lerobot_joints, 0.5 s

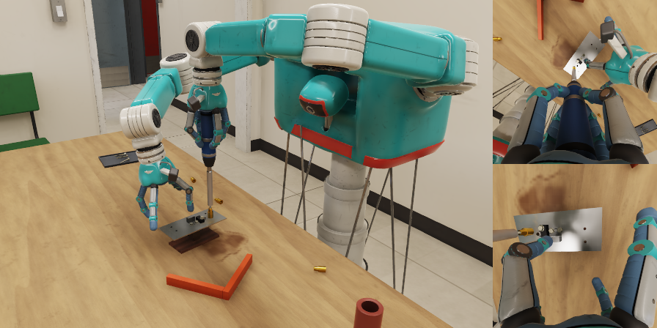R joints 77 22 -74 61 93 -81 92, 513 -55 831, -17 15 -97, 73 -65 -23, 86, tips 0 -50 123, 96 0 108, 0 50 123, -97 0 108. L joints 104 25 -82 86 -76 83 80, 429 -15 993, 1 -1 -100, 100 -1 1, 23, tips 0 17 123, 19 0 122, 0 -19 122, -18 0 123. Torso joints 422. Base. Camera 860 783 1315, -51 -77 -38, -83 55 1
{"right_j1.pos": 77.1, "right_j2.pos": 22.4, "right_j3.pos": -73.5, "right_j4.pos": 60.7, "right_j5.pos": 93.3, "right_j6.pos": -80.8, "right_j7.pos": 92.3, "right_grip.pos": 68, "right_thumb_x.pos": 0.0, "right_thumb_y.pos": -49.9, "right_thumb_z.pos": 122.9, "right_index_x.pos": 96.0, "right_index_y.pos": 0.0, "right_index_z.pos": 108.4, "right_middle_x.pos": 0.0, "right_middle_y.pos": 49.6, "right_middle_z.pos": 123.3, "right_ring_x.pos": -96.5, "right_ring_y.pos": 0.0, "right_ring_z.pos": 108.3, "left_j1.pos": 103.8, "left_j2.pos": 25.1, "left_j3.pos": -81.8, "left_j4.pos": 86.2, "left_j5.pos": -76.2, "left_j6.pos": 82.8, "left_j7.pos": 80.3, "left_grip.pos": 18, "left_thumb_x.pos": 0.0, "left_thumb_y.pos": 17.2, "left_thumb_z.pos": 122.5, "left_index_x.pos": 19.3, "left_index_y.pos": 0.0, "left_index_z.pos": 122.1, "left_middle_x.pos": 0.0, "left_middle_y.pos": -19.4, "left_middle_z.pos": 122.0, "left_ring_x.pos": -17.8, "left_ring_y.pos": 0.0, "left_ring_z.pos": 122.7, "t1.pos": 422.0, "forward.pos": 0.0, "left.pos": 0.0, "turn_left.pos": 0.0}

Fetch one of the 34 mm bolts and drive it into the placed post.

{"right_j1.pos": 77.1, "right_j2.pos": 22.4, "right_j3.pos": -73.5, "right_j4.pos": 60.7, "right_j5.pos": 93.3, "right_j6.pos": -80.8, "right_j7.pos": 92.3, "right_grip.pos": 69, "right_thumb_x.pos": 0.0, "right_thumb_y.pos": -49.4, "right_thumb_z.pos": 122.7, "right_index_x.pos": 96.1, "right_index_y.pos": 0.0, "right_index_z.pos": 108.4, "right_middle_x.pos": 0.0, "right_middle_y.pos": 50.0, "right_middle_z.pos": 123.3, "right_ring_x.pos": -95.8, "right_ring_y.pos": 0.0, "right_ring_z.pos": 108.4, "left_j1.pos": 104.2, "left_j2.pos": 25.2, "left_j3.pos": -81.4, "left_j4.pos": 86.1, "left_j5.pos": -75.8, "left_j6.pos": 83.2, "left_j7.pos": 80.3, "left_grip.pos": 6, "left_thumb_x.pos": -1.0, "left_thumb_y.pos": -12.8, "left_thumb_z.pos": 100.5, "left_index_x.pos": -20.7, "left_index_y.pos": 4.0, "left_index_z.pos": 87.1, "left_middle_x.pos": -2.0, "left_middle_y.pos": 18.6, "left_middle_z.pos": 90.9, "left_ring_x.pos": 24.2, "left_ring_y.pos": 3.0, "left_ring_z.pos": 83.7, "t1.pos": 422.0, "forward.pos": 0.2, "left.pos": -0.1, "turn_left.pos": 0.0}
